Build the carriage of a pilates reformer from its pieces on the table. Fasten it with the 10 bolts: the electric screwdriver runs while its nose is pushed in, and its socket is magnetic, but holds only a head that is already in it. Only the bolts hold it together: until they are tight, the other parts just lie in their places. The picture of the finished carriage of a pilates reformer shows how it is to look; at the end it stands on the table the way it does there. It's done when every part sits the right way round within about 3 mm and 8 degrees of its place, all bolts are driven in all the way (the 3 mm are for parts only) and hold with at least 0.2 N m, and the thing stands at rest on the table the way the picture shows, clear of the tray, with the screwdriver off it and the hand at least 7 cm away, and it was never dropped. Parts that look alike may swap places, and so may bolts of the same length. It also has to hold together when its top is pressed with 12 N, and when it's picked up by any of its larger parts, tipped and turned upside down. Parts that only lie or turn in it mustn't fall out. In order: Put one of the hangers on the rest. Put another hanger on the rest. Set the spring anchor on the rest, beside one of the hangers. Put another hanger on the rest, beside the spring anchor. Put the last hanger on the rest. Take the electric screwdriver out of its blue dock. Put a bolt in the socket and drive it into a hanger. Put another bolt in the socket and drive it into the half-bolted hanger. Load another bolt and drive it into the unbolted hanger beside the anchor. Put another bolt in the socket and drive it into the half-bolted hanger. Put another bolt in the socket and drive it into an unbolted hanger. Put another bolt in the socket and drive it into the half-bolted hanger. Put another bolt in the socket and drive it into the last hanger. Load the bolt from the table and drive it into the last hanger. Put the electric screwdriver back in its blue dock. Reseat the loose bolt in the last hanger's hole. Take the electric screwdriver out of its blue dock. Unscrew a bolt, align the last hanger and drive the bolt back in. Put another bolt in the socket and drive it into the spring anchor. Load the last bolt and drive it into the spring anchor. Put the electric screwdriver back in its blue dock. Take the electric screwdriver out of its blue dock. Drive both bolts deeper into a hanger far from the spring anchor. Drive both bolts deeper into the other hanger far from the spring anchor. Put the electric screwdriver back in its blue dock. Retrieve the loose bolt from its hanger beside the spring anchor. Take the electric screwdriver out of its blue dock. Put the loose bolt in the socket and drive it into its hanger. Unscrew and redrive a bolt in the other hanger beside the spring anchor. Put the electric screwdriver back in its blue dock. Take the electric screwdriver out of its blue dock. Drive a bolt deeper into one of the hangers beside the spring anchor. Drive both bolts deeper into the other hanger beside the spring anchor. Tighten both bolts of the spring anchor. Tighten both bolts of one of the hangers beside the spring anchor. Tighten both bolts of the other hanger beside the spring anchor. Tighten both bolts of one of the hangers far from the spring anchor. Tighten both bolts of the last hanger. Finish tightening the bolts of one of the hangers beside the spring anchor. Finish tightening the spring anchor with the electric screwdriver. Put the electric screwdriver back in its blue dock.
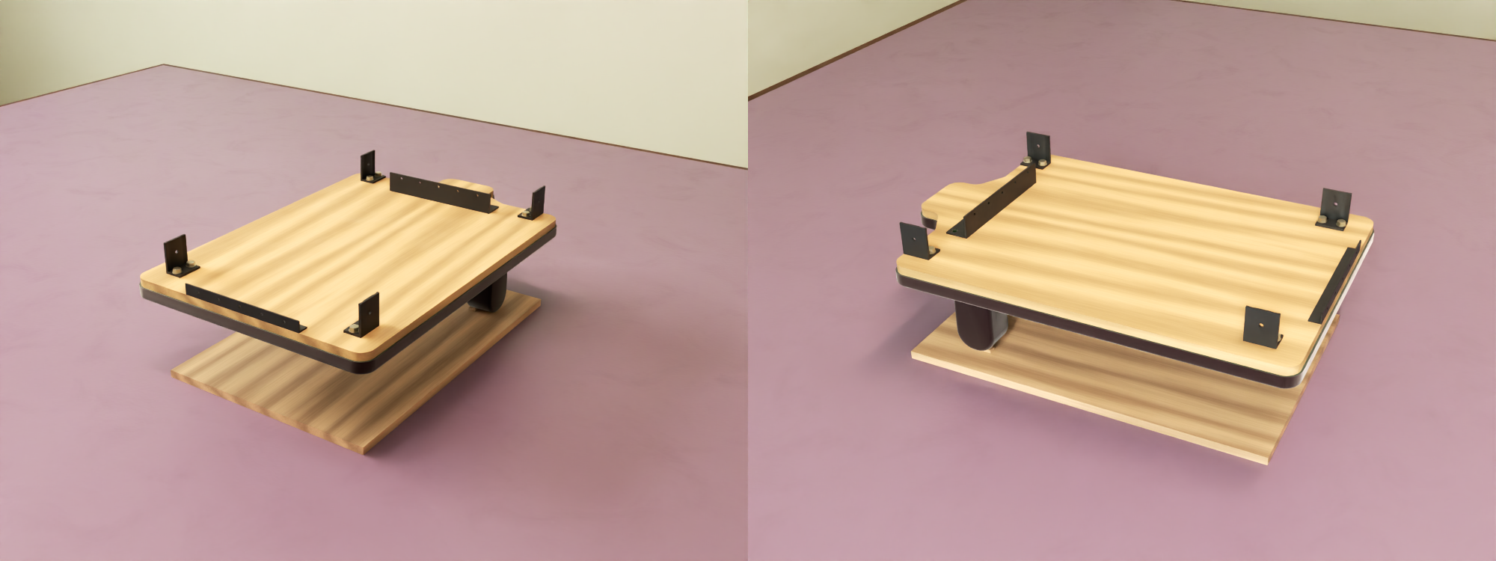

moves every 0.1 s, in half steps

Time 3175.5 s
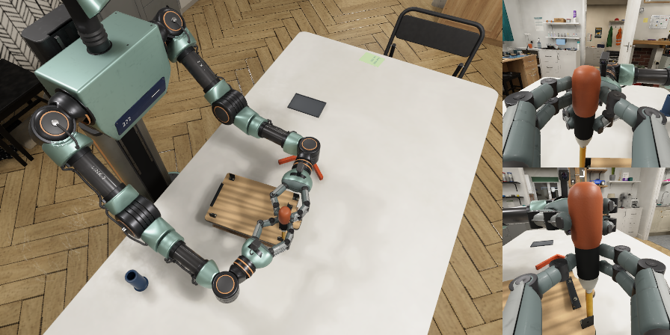C556 R513723350566501575575498434023t500481644i512522646m488521646e410711353 L515711353464497407407501536028t500522645i512477645m488478645e471709454

R497498500
R497494500 L497496502
R497490500i500474490 L497492502
R499490498 L497492502
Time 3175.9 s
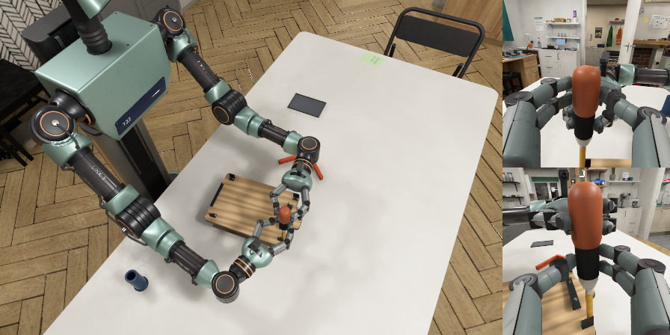C556 R512722350566501575575498434023t500481644i512521646m488521646e410711353 L514710353464497407407501536028t500522645i512477645m488477645e471709454

R499490498 L498492504
R497490500 L498492504
hold
hold
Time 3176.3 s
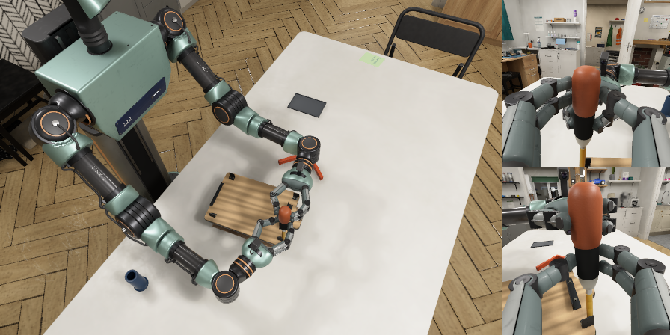C556 R513722350566501575575498434023t500481644i512521646m488521646e410711353 L515710353464498407407501536028t500522645i512477646m488477646e471709454

hold
hold
hold
hold
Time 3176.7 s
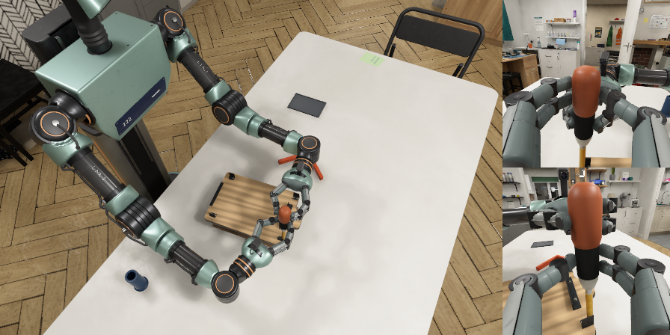C556 R512722350566501575575498434023t500481644i512521646m488521646e410711353 L515710353464498407407501536028t500522645i512477646m488477646e471709454

hold
hold
R498498501
R498500501 L498502504
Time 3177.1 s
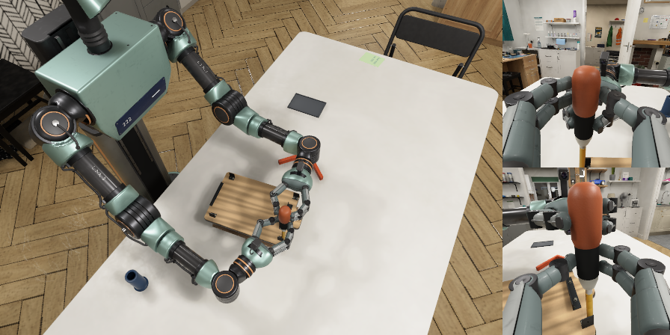C556 R513722350566501575575498434023t500481644i512521646m488521646e410711353 L515710353464498407407501536028t500522645i512477645m488477645e471709454

R498504501 L498506504
R497508500 L498510504
R499506498
hold
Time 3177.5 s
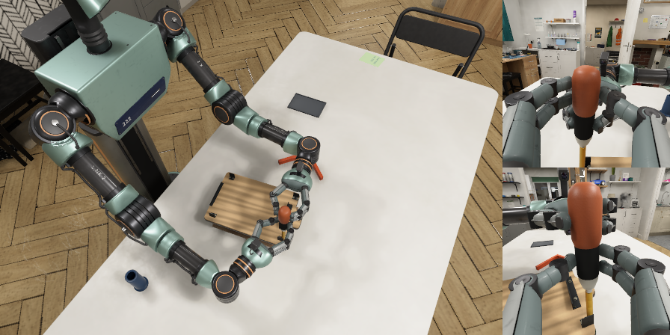C556 R512723350566501575575497434023t500481644i512521646m488521646e410711353 L514711353464497407407502536028t500522645i512477646m488477645e471709454

R499498498 L498500501
R497494500 L498494501
R497492500 L498492501
R497492500 L498494504
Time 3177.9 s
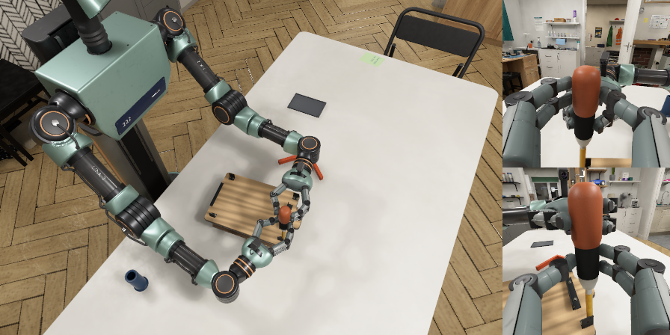C556 R513722350566501575575498434023t500481644i512521646m488521646e410711353 L515710353464498407407501536028t500522645i512477645m488478645e471709454

R497492500 L498494504
hold
hold
hold
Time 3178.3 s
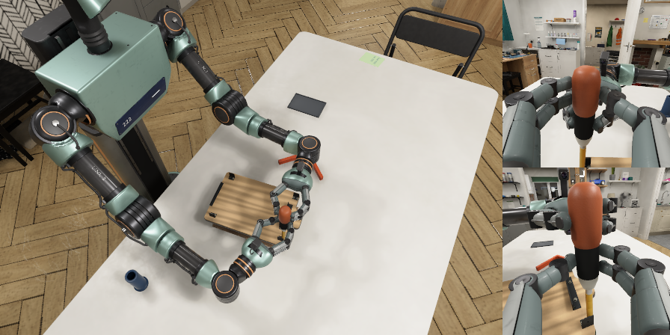C556 R513722350566501575575498434023t500481644i512521646m488521646e410711353 L515710353464498407407501536028t500522645i512477645m488478646e471709454

hold
Rt500528486i500477491m500476490 L498496504
R499496498499494498500t500513495i500489497m500489497 L497496502500496500500
R499496498499488498500t500499500i500501500m500501500 L495496504500488500500
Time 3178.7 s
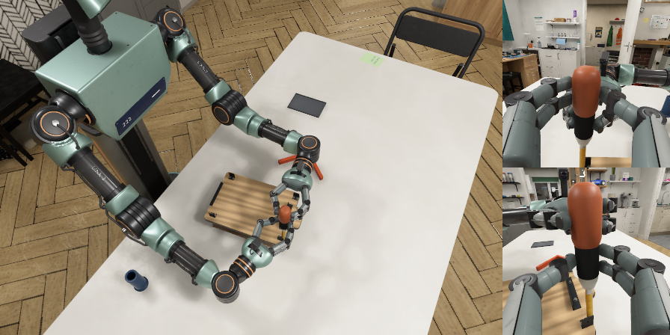C556 R513722350565501576576497435024t500481645i512521646m488521646e411710352 L515710353465498406406501535028t500522645i512477646m488477646e470710454

R497494500500490500500t500499500i500502500m500502500 L495496504500488500500
R497494502t500498500i500503500m500503500
R498494504t500498500i500504500m500504500 L497494502
R500492503t500492500i500507500m500507500 L497494502
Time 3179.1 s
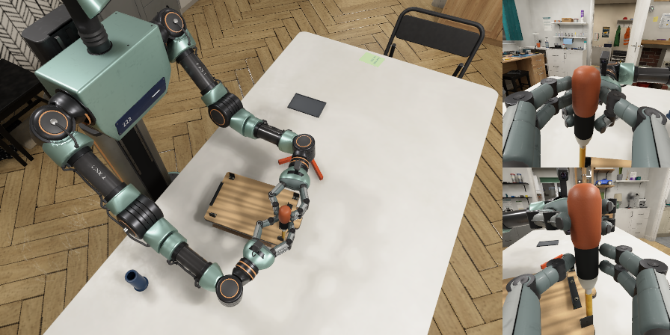C556 R512721350562501579579498438030t500477645i512524647m488524646e413706351 L514709353470498405405501530028t500522645i512477646m488477646e467713455

Rt500491500i500505500m500505500 L497494502
R497492502t500493500m500504500 L497492502
R495494504t500497500
R496494505i500501500 L497490502
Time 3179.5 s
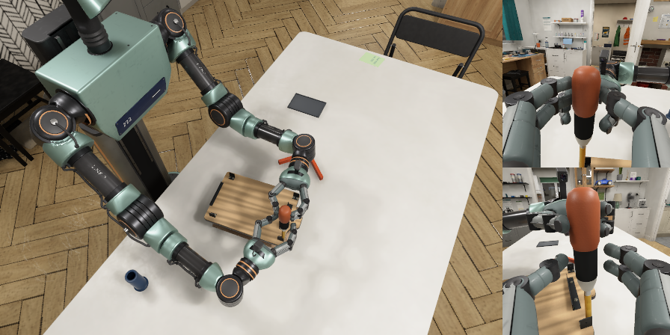C556 R513721350562501579579498438043t500469645i512529647m488530646e413706351 L514709353470498405405501530028t500522645i512477646m488477646e467713455

R496494505 L497488502
R496492505
R497492502 L498492504498502501500
R497492502500504500500 L500492503498506501500
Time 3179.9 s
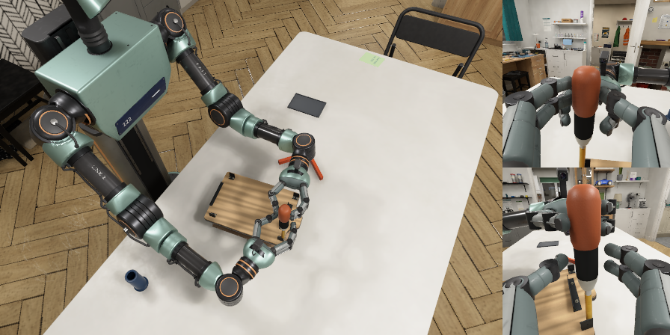C556 R513720350562501579579498438044t500469645i512530647m488530646e413706351 L514708353470497405405501530028t500522645i512477646m488477646e467713455

R497492502500508500500 L501490502500508500500
R496494505500510500500 L501490502499508498500
R497492502 L500492503499506498500
L498494504
